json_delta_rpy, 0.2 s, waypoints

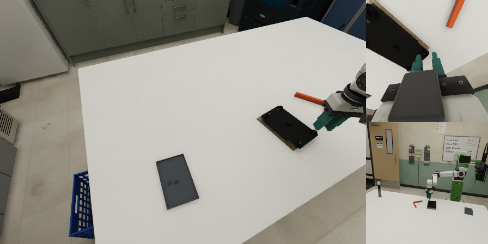R 606 -407 67, -1 1 -100, -50 -86 0, 27. Base. Head -25 52. Camera 510 163 506, 56 -26 -79, -42 -91 0

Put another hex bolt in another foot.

{"arm": {"position": {"x": 0.9, "y": -0.5, "z": -5.3}, "rotation": {"roll": -0.6, "pitch": -0.3, "yaw": -16.0}}, "base": {"forward": 0.0, "left": -0.1, "turn_left": 0.0}, "head": {"pan": 0.1, "tilt": 0.0}}
